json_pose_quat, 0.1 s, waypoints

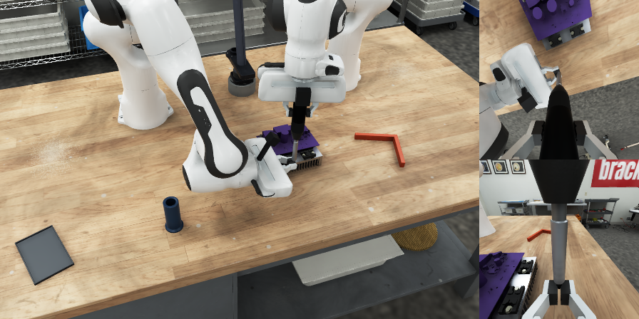R 525 -35 107, 0 99 -10, 100 0 0, 3. L 525 -26 276, 9 -3 -99, 34 94 0, 34. Camera 1307 -427 917, -70 22 -68, 30 95 0
{"right": {"position": [0.525, -0.035, 0.107], "rotation": [0.474, -0.526, -0.524, -0.474], "gripper": 0.003}, "left": {"position": [0.525, -0.026, 0.276], "rotation": [0.050, 0.173, 0.984, -0.009], "gripper": 0.034}}

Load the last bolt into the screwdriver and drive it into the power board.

{"right": {"position": [0.526, -0.034, 0.109], "rotation": [0.475, -0.525, -0.524, -0.475], "gripper": 0.005}, "left": {"position": [0.525, -0.026, 0.272], "rotation": [0.042, 0.173, 0.984, -0.007], "gripper": 0.000}}
